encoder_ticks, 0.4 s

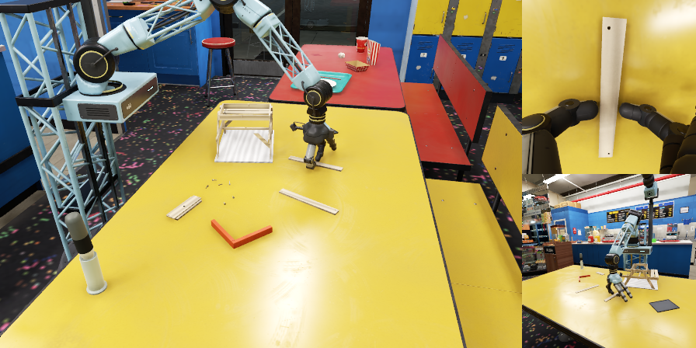R joints -18 61 -24 82 36 43 -92, 837 51 5, 2 5 -100, 34 94 5, 28, tips 0 -27 158, 30 124 157, 0 24 160, -30 125 157. Torso joints 509. Base. Camera 826 -1326 729, -12 86 -49, 99 14 -1
1847,2746,1777,2986,2456,2533,1006,28,0,-27,158,30,124,157,0,24,160,-30,125,157,509,0,0,2048

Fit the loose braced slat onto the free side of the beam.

1847,2746,1778,2986,2457,2532,1005,17,0,-23,158,30,124,157,0,18,160,-30,124,157,509,0,0,2048
